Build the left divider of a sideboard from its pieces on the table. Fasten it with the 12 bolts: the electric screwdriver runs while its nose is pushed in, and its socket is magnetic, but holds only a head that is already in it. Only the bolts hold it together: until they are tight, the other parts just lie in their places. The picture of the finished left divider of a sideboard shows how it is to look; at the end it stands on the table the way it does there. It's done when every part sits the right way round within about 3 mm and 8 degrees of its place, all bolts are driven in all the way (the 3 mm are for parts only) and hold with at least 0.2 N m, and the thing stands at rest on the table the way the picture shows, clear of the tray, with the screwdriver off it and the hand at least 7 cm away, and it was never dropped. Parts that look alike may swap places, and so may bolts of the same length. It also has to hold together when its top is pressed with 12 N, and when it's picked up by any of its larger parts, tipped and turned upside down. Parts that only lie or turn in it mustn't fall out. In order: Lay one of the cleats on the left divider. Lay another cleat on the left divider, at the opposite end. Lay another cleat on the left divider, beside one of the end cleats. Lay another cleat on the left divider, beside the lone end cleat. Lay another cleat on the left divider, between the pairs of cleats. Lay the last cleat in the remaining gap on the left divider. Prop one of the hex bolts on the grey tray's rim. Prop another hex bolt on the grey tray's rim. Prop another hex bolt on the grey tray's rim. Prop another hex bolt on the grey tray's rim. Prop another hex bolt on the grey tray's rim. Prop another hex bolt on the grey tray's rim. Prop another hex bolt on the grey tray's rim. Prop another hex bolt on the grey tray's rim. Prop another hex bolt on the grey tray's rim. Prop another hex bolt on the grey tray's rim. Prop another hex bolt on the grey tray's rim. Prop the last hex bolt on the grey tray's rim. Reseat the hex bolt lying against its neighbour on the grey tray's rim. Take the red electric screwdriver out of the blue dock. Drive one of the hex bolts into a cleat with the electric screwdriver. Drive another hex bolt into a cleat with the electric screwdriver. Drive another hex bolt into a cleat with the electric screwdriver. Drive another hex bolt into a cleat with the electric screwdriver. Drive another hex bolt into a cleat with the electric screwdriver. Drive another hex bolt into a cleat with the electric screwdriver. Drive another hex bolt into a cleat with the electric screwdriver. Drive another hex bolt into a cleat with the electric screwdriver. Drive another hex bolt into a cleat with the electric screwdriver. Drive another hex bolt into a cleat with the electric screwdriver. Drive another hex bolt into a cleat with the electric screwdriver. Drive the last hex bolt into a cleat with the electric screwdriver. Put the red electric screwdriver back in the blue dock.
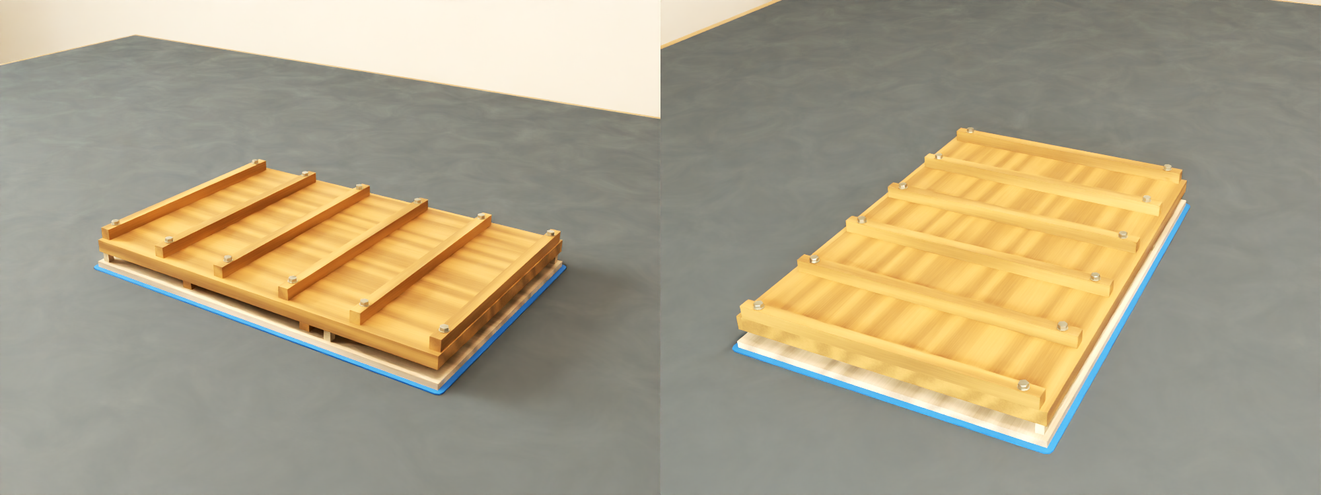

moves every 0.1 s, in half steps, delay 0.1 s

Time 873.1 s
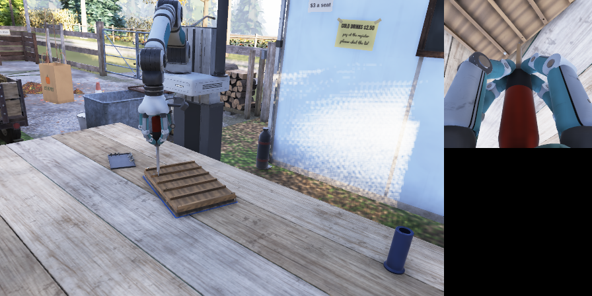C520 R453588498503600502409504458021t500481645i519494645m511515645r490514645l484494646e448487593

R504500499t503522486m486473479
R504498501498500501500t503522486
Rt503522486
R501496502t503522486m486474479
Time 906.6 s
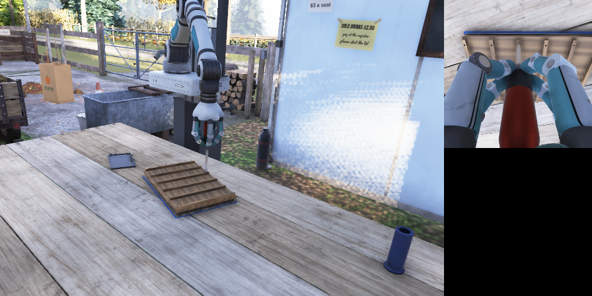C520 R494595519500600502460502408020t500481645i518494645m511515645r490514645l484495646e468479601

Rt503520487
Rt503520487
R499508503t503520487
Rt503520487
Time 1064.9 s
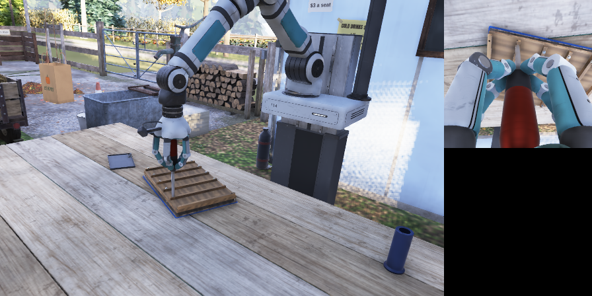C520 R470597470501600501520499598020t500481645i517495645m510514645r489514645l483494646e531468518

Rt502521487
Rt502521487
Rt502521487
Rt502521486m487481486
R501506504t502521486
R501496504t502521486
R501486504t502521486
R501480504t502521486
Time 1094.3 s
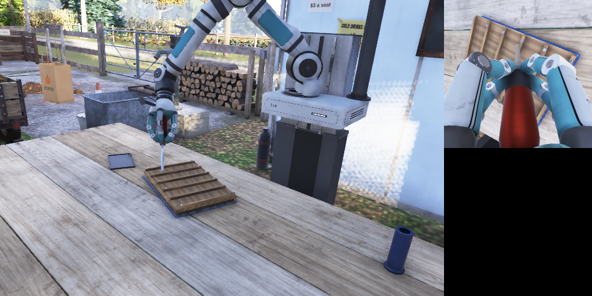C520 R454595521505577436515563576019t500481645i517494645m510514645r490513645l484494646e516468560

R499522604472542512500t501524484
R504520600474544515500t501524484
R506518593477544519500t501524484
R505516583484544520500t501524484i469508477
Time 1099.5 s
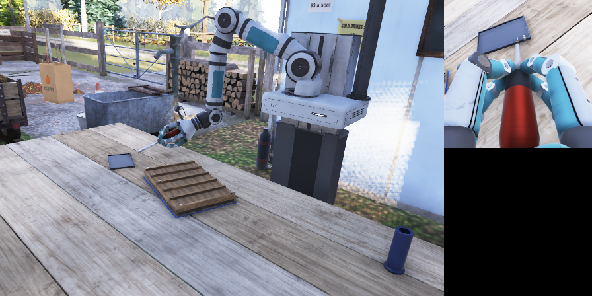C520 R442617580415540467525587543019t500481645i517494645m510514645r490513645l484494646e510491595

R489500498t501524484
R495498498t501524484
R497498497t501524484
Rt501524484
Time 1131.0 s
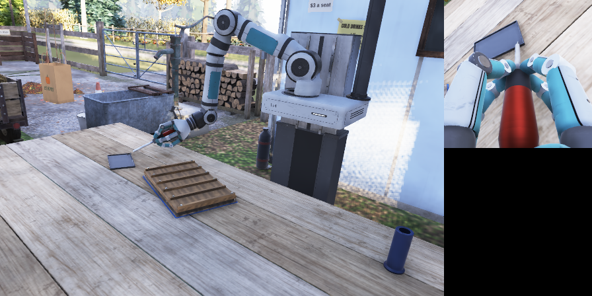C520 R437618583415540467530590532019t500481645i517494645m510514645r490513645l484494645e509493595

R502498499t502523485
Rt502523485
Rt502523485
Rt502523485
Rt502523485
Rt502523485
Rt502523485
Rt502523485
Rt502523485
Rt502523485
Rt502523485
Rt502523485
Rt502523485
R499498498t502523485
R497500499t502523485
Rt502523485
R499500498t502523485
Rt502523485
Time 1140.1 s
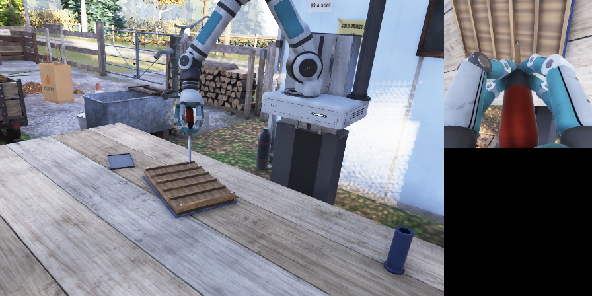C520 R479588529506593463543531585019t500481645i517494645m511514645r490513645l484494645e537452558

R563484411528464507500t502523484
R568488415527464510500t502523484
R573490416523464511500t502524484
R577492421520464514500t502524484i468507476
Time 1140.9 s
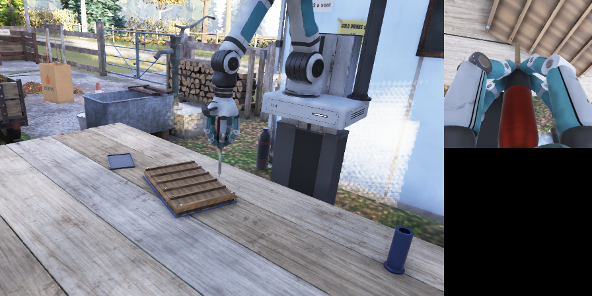C520 R507586496500600500492500600019t500481645i517494645m510514645r490513645l484494645e557446539

R512506492502494499500t502523485
R504502499t502523485
R502500499t502523484
Rt502523484
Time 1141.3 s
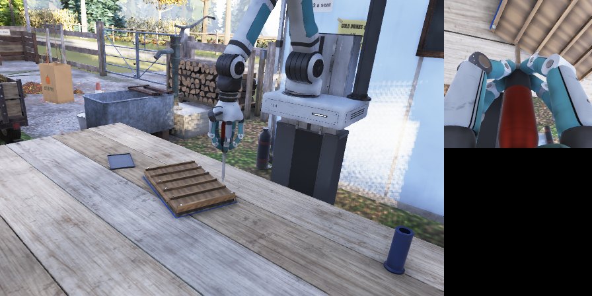C520 R509588494499600502487498599019t500481645i517494645m510514645r490513645l484494645e557446536

Rt502523484
Rt502523484
Rt502523484i468507476
Rt502523484r516476479
Rt502523485
Rt502523485
Rt502523485
Rt502523485
Rt502523485
Rt502523485i469506477
Rt502523485r515476479
Rt502523485
Rt502523485i469507476
Rt502523485
R501500502t502523485
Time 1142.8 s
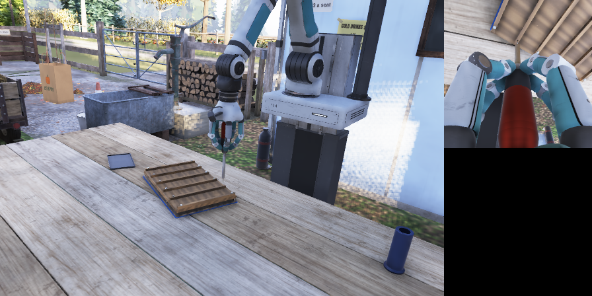C520 R509588493499600501488499599019t500481645i517494645m510514645r490513645l484494645e557446536

R501506502t502523485
R501508502t502523485
R499508503t502523485
R499508503t502523485
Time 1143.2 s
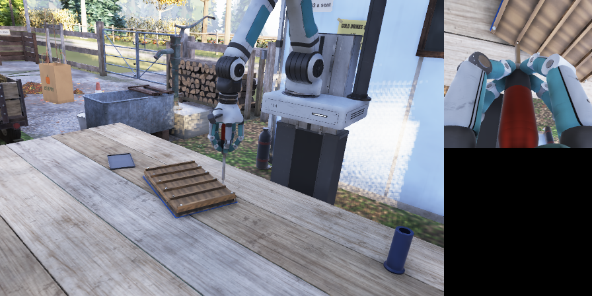C520 R509590493499600501488499599019t500481645i517494645m510514645r490513645l484494645e556447535

R501508502t502523485
R501504502t502523485
Rt502523485
Rt502523485
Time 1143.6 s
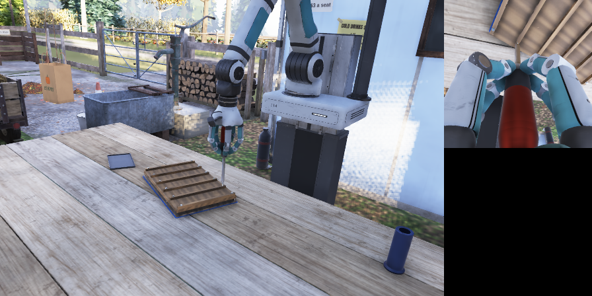C520 R509592493499600501488499599019t500481645i517494645m510514645r490513645l484494645e554448534

Rt502523485
Rt502523485
Rt502523485
Rt502523485
Rt502523485
R501498504t502523485
Rt502523485
R499498504t502523485
Rt502523485
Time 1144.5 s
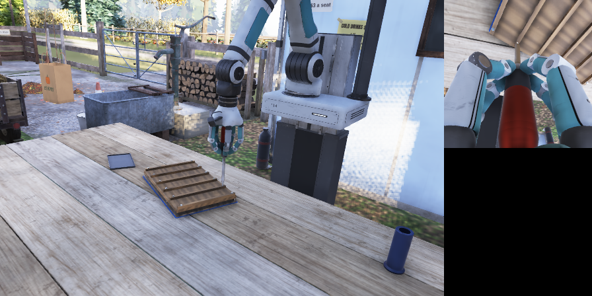C520 R509592493499600501488499599019t500481645i517494645m510514645r490513645l484494645e554448534

R499498504t502523485i469506476
Rt502523485
R501498502t502522485
R502498499t502523485
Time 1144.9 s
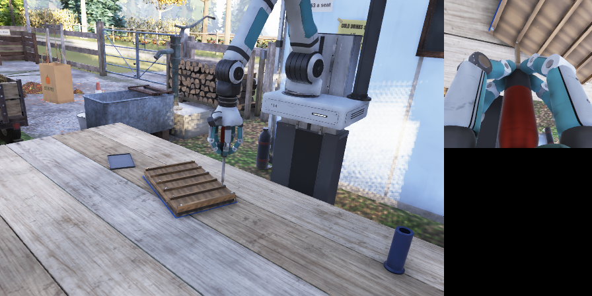C520 R509592494499600501488499599019t500481645i517494645m510514645r490513645l484494645e554448534

R502500499t502523485
Rt502523484i468507476r516476479
R501500502t502523485
Rt502523485
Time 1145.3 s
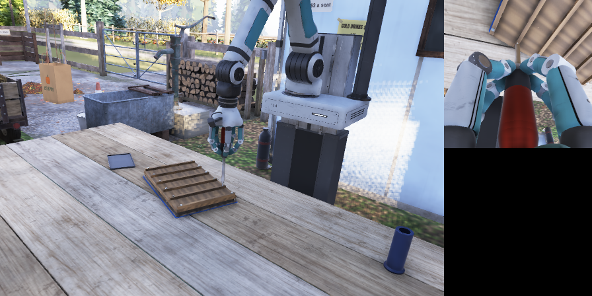C520 R509593493499600501488499599019t500481645i517494645m510514645r490513645l484494645e554448534

Rt502523484
Rt502523485i469506477
Rt502523485
Rt502523485i468506476
Rt502523485
R499500503t502523485i469506476
R499504503t502523485i469506477
R501508502t502523485
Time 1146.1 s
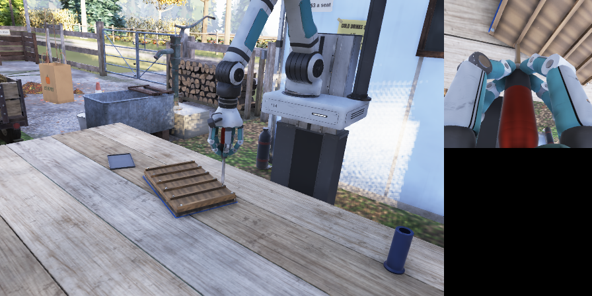C520 R509593493499600501488499599019t500481645i517494645m510514645r490513645l484494645e554448533

R501508502t502523485l525507483
R501506502t502523484i469506476
R501510502t502523484
Rt502523484
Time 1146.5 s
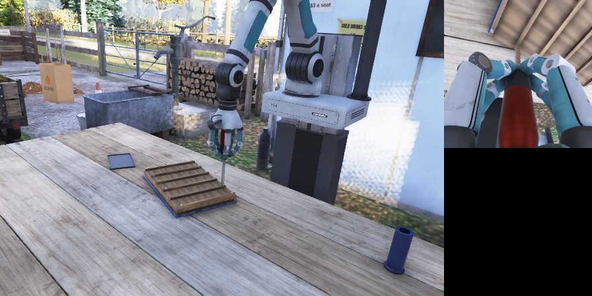C520 R509595493499600501488499599018t500482645i517494645m510514645r490513645l484495645e553449532

R501506504t502524484i468507476m485478482l526506483
Rt502524484i468507475m485478481r516476478
Rt502523484
R501506504t502523484
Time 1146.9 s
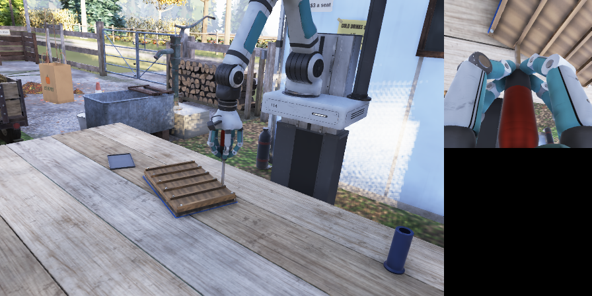C520 R509595493499600501488499599018t500482645i517494645m510514645r490513645l484494645e552449532

Rt502523484
Rt502523484
Rt502523484
R501506502t502523484
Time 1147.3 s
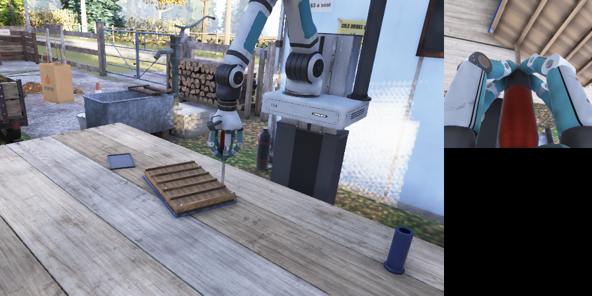C520 R509595493499600501488499599018t500482645i517494645m510514645r490513645l484494645e552449532

Rt502523484
R501508502t502523484
Rt502523484
Rt502523484
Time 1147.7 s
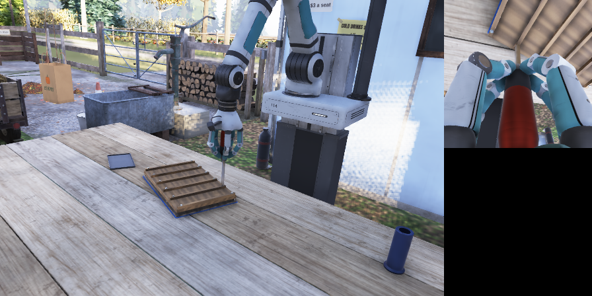C520 R509596493499600501488498599018t500482645i517494645m510514645r490513645l484494645e552449532

R501508504t502523484
Rt502523484
R501508502t502523484
Rt502523484
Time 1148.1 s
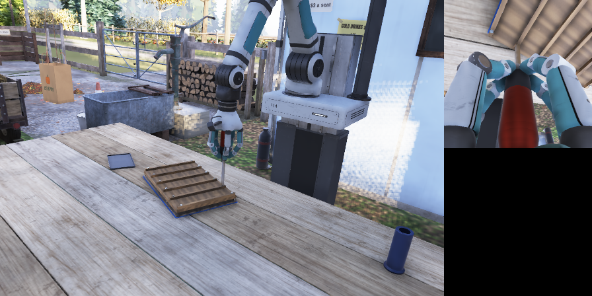C520 R509596493499600501488499599018t500482645i517494645m510514645r490513645l484494645e552449532

R501510502t502523484
Rt502523484m484478481
Rt502523484
Rt502523484
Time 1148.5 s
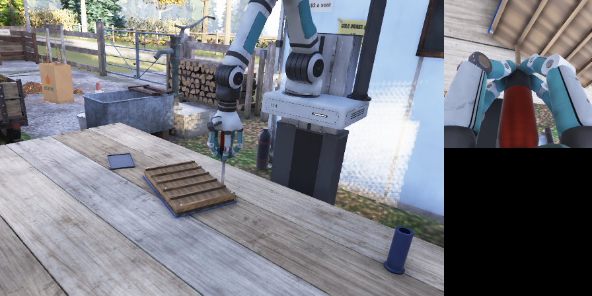C520 R509596493499600502488498599018t500482645i517494645m510514645r490513645l484494645e552450531

Rt502523484
Rt502523484
Rt502523484
Rt502523484
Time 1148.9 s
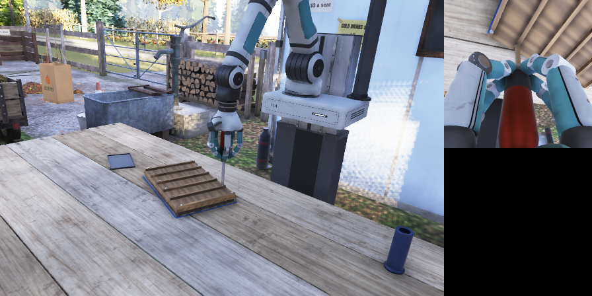C520 R509596493499600502488498599018t500482645i517494645m510514645r490513645l484494645e552450531

Rt502523484
R501510504t502523484
Rt503523484
R501510504t503523484
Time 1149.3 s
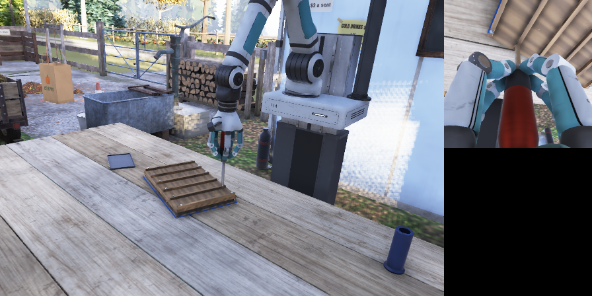C520 R509596493499600501488498599018t500482645i517494645m510514645r490513645l484494645e552450531

Rt503523484
R499512503t503523485
Rt503523484l527506482
Rt500521487i471510478m483477479r518476478l530510477
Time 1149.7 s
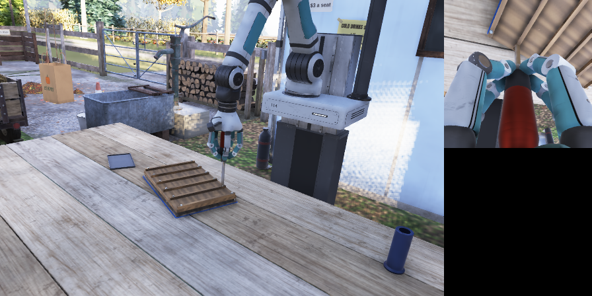C520 R509596493499600501488499599018t500482645i517494645m510514645r490513645l484494645e552450531

hold
R501512504
hold
R501512502
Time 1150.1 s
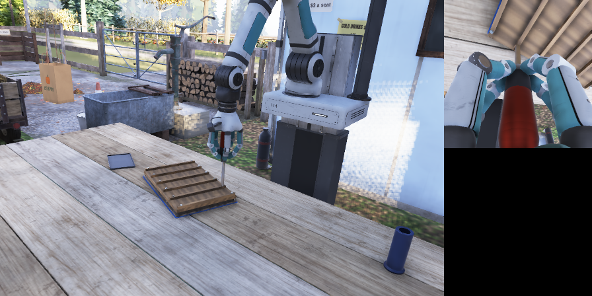C520 R509596493500600501488499599018t500482645i517495645m510514645r491513645l484495645e551450531

hold
hold
hold
hold
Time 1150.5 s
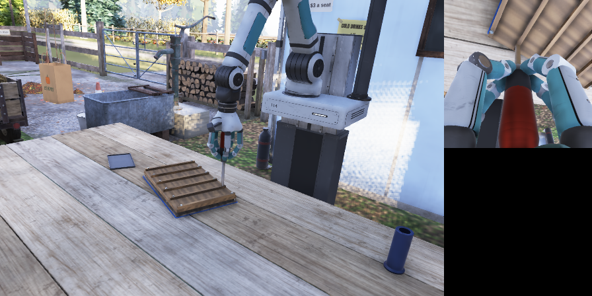C520 R509597493500600501488499599018t500482645i517495645m510514645r491513645l484495645e551450531

hold
hold
Ri471509478
hold
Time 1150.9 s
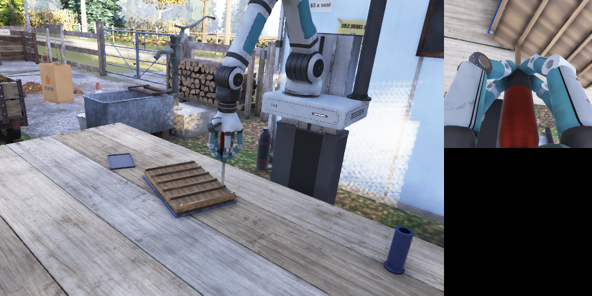C520 R509597493500600501488499599018t500482645i517495645m510514645r491513645l484495645e551450531

hold
hold
hold
hold
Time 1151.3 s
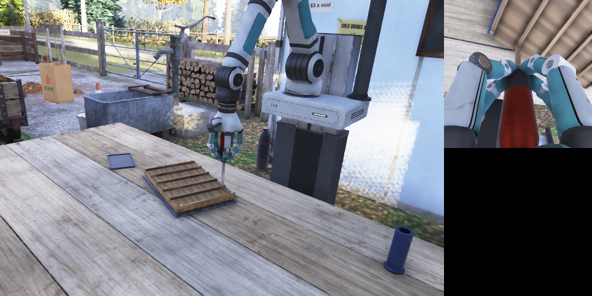C520 R509597493500600501488499599018t500482645i517495645m510514645r491513645l484495645e551450531

hold
R499510503501500502500i472514478m478480478r512473478l530502478
Ri473516479m476482479r510472480l530499480
Ri473514479m478481479r511473479l530501479
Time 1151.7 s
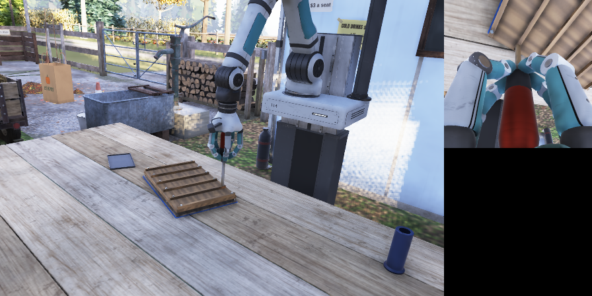C520 R509597493500600501487499599019t500482645i516492645m513512645r494515645l484498645e551450531

Rr513474479
Ri474512480m481480480
Rt500521487
hold
